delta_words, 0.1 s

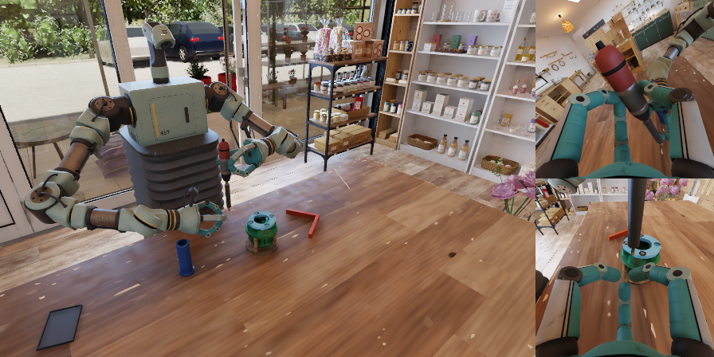R -147 572 842, 82 30 50, 33 47 -82, 13, tips 0 -15 133, 13 8 133, -13 7 132. L -119 385 841, -67 2 -74, -74 -1 67, 20, tips 0 29 147, 6 -11 139, -5 -11 139. Base. Camera 1460, 0 46 89, 100 1 0

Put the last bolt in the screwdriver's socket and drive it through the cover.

R left 11 up 8 near 6 open 1t500501500i500499500m500500500 L right 30 down 5 near 2 ccw 3 close 14t500472486i489519488m510513492 B500500500
